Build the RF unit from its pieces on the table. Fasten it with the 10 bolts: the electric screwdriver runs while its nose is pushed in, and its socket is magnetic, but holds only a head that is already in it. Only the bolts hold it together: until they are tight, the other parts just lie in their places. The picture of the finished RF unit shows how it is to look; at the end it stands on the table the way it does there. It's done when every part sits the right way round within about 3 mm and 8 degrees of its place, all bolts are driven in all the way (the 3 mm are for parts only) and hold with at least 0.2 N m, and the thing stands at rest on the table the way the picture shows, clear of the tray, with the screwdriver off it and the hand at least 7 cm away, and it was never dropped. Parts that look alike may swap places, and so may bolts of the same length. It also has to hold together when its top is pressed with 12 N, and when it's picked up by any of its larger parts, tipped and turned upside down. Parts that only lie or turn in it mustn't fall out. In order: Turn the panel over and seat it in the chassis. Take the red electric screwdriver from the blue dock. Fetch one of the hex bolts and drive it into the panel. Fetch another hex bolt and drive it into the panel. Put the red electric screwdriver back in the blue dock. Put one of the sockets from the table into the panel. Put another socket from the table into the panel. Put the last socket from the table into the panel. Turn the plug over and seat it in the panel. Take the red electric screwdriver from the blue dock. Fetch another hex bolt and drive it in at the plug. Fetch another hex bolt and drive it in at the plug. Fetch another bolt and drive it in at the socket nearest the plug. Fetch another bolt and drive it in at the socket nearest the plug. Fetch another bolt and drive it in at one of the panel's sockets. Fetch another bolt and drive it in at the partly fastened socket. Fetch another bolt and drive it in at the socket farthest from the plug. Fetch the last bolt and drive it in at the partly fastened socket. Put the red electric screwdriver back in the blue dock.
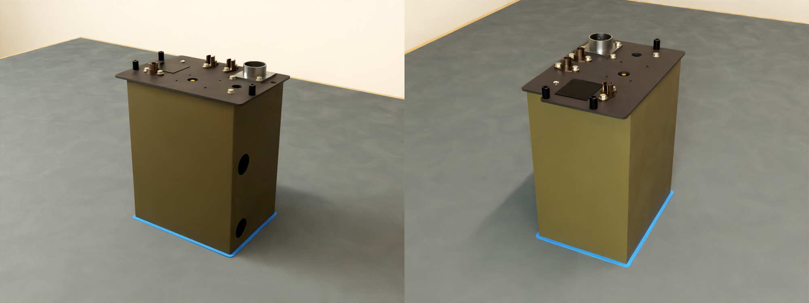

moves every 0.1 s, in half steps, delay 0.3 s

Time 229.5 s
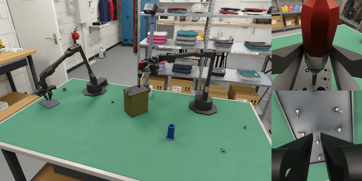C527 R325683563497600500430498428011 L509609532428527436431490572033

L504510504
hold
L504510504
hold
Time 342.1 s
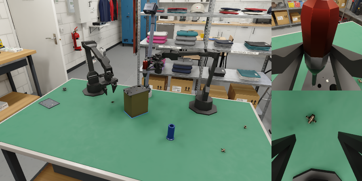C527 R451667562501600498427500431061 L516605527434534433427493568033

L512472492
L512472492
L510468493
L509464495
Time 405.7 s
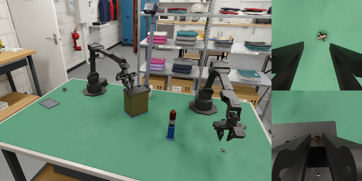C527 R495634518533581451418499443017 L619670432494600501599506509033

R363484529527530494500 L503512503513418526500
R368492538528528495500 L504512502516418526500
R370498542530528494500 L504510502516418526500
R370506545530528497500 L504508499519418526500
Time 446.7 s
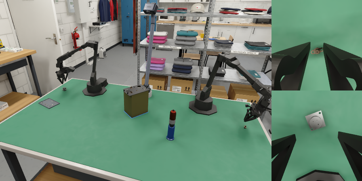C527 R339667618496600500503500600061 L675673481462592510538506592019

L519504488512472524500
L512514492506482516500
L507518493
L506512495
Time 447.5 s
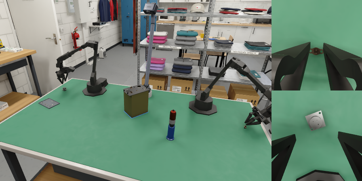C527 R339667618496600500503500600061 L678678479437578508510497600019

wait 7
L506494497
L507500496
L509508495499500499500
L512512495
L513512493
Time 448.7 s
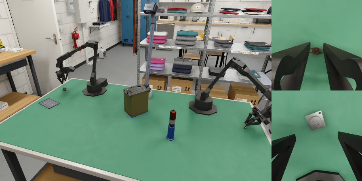C527 R339667618496600500503500600061 L678678479437577508509497600019

L513506493
hold
L510496493
hold
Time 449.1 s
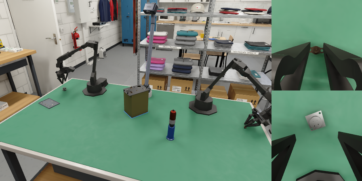C527 R339667618496600500503500600061 L678681479437577509509497599019

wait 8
L509492495496500496481
hold
L509492495
hold
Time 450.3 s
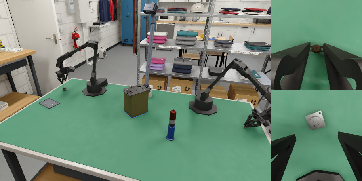C527 R339667618496600500503500600061 L678682479437577508509497600019

hold
hold
hold
hold
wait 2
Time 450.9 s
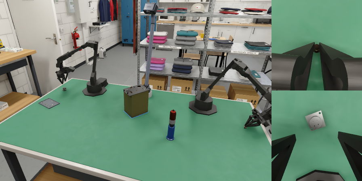C527 R339667618496600500503500600061 L678682479437577508509497600007

hold
hold
hold
hold
hold
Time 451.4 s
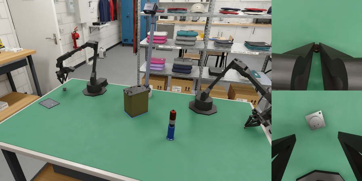C527 R339667618496600500503500600061 L678682479437577508509497600007

hold
hold
hold
hold
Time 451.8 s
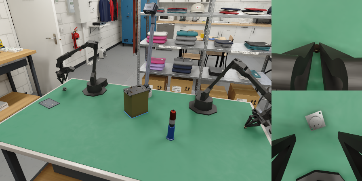C527 R339667618496600500503500600061 L678682479437577508509497600007

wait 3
L506476495500498494500
L506458495505496487500
L503454497518488475500
L501458501530482459500
L498470504542476445500
L498478507546474435500
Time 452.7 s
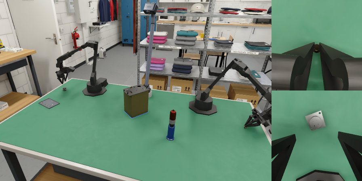C527 R339667618496600500503500600061 L678682480438578509508495600007

L503482506545474428500
L507482505541474424500
L508482503535474421500
L508482500531476416500
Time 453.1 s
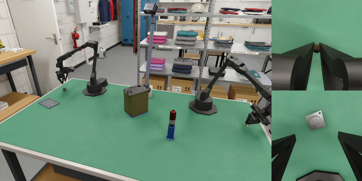C527 R339667618496600500503500600061 L678678481455587521490472596007

L509482497523480413500
L507484493517486410500
L505490490510492411500
L502498490506498412500
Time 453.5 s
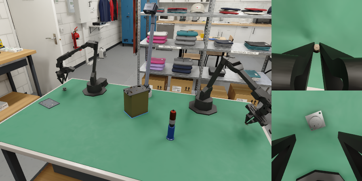C527 R339667618496600500503500600061 L679678482488592538460460583007

L497500491502506419500
L495504491500512429500
L493512493498516445500
L495520494497516459500
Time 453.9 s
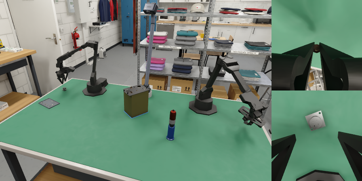C527 R339667618496600500503500600061 L680678482526584548437477574007

L497524497498512474500
L500524500
L503520500
L503518500
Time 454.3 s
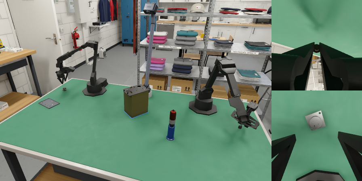C527 R339667618496600500503500600061 L678680481555570545437500578007

hold
hold
hold
hold
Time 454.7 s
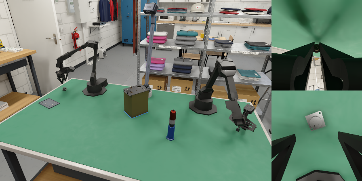C527 R339667618496600500503500600061 L678684481560567544439503579007

hold
hold
hold
L500498500499500499523
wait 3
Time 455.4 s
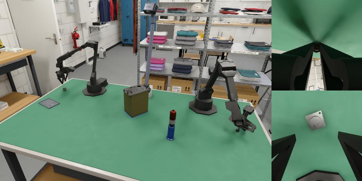C527 R339667618496600500503500600061 L678685481560567544439503579007

hold
hold
hold
hold
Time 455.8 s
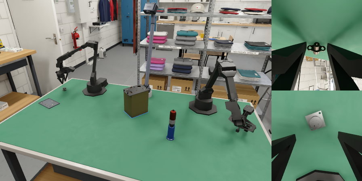C527 R339667618496600500503500600061 L678685481560567543439503579030

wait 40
L500494497
L502478493
L503454489496500498489
L505442490492496515500
L506442492486490535500
L509456495478484556500
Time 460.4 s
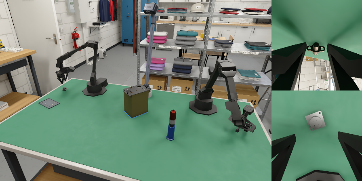C527 R339667618496600500503500600061 L678685481560567544439503579030

L510470493472478570500
L509478486462478576500
L509478478455476578500
L508480476448476576500
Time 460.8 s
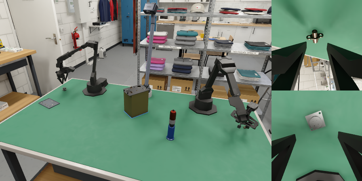C527 R339667618496600500503500600061 L678680482547576545438493578028

L509484475446476574500
L506486480444478571500
L506488486439482567500
L507490490440484559500
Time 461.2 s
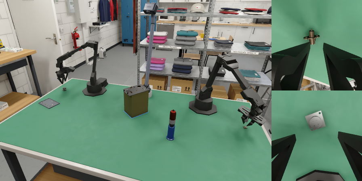C527 R339667618496600500503500600061 L678680482504594533436477573019

L509490492440486550500
L509490495446486539500
L509490497451488529500
L509500497463490518500
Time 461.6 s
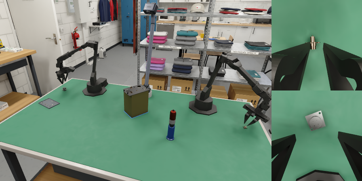C527 R339667618496600500503500600061 L679679480466594503440475576019

L507512499476492512500
L504514499
L501510499
L501502499
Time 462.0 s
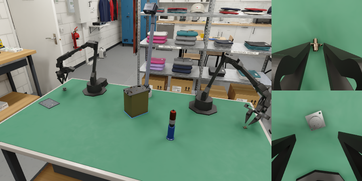C527 R339667618496600500503500600061 L680679480450583477439485578019

hold
hold
hold
hold
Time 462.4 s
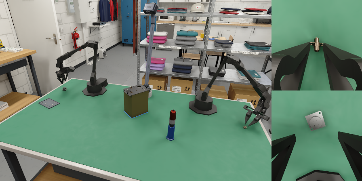C527 R339667618496600500503500600061 L680681480448581472438487578019

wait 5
L503498500
L504506502497500497500
L504512502
L506516503497502497500
L506514503
hold
hold
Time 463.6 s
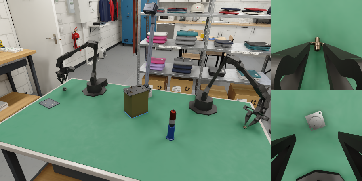C527 R339667618496600500503500600061 L680682480448581472439487578019

hold
hold
hold
hold
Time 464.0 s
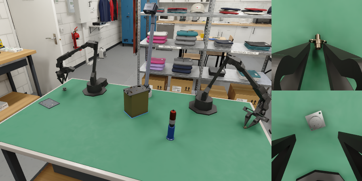C527 R339667618496600500503500600061 L681684480448581473440488579019

hold
hold
hold
hold
hold
hold
L501496501499498499481
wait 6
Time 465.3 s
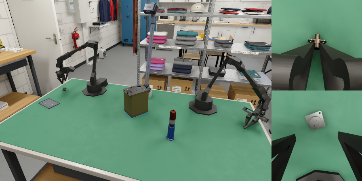C527 R339667618496600500503500600061 L680685480448581473439488579007

hold
hold
hold
hold
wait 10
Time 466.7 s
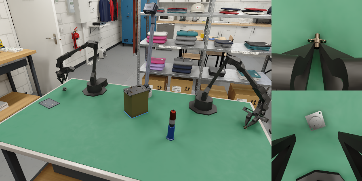C527 R339667618496600500503500600061 L680685480448581473439488578007

hold
L504490499
L507470496497498497500
L510444493496500496500
L492418486497508497500
L470404479497520497500
L427412477500540503500
L392428478501556507500
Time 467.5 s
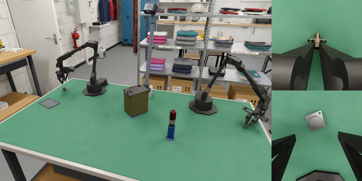C527 R339667618496600500503500600061 L680683481447581473439487578007

L372442485504564510500
L366448494504568510500
L364450503507572510500
L365450511508574509500
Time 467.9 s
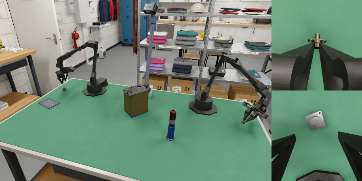C527 R339667618496600500503500600061 L671673479441579483453483586007

L368446513505576506500
L371444514504578502500
L375442515500578500500
L375442515496580496500
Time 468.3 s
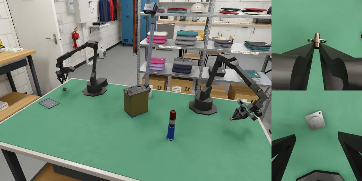C527 R339667618496600500503500600061 L650666478434575510489477597007

L378440518492582494500
L379438520486582491500
L380438521482580489500
L380440521476578489500
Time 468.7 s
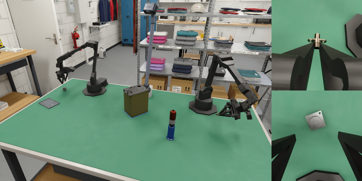C527 R339667618496600500503500600061 L630660482443572540529472591007

L378442521469574490500
L375442518463570493500
L372442518458566498500
L371444516455564504500
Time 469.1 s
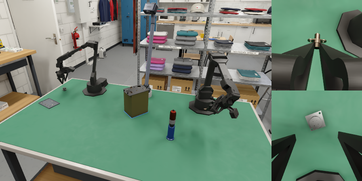C527 R339667618496600500503500600061 L611653486469577556565474572007

L371444519453560508500
L370442522451558512500
L370440528453554517500
L370438531454552521500
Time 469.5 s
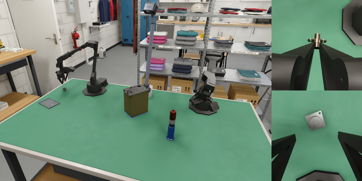C527 R339667618496600500503500600061 L591647489492587549587482546007

L370442536455550522500
L370446542459550524500
L371446549461548525500
L372446553464548528500
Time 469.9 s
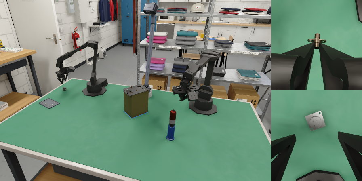C527 R339667618496600500503500600061 L572641494499595531598494520007

L373448558465546530500
L375448559465546533500
L374450565466546531500
L376450569466546531500
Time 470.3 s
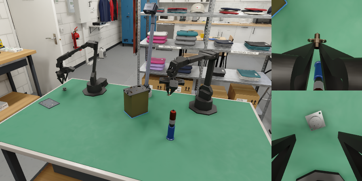C527 R339667618496600500503500600061 L552635501494599512600507494007

L374454573466546531500
L376458575466546531500
L377466576468548530500
L381474578468548527500
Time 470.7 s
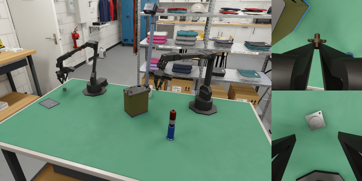C527 R339667618496600500503500600061 L534630511481598498593517468007

L391482577469544523500
L402486574474540522500
L417488566477534519500
L430492557481528518500
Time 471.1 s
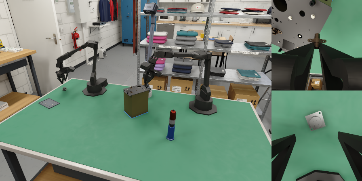C527 R339667618496600500503500600061 L516627523467594489579521442007

L450500541485520514500
L466510526490514510500
L481510509
L490512498497502506500
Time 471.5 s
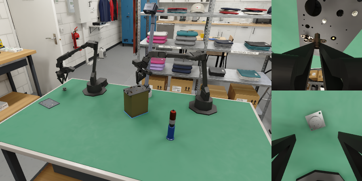C527 R339667618496600500503500600061 L503629534458589485565517426007

L495508494
L497500494
L499494496500498503500
hold
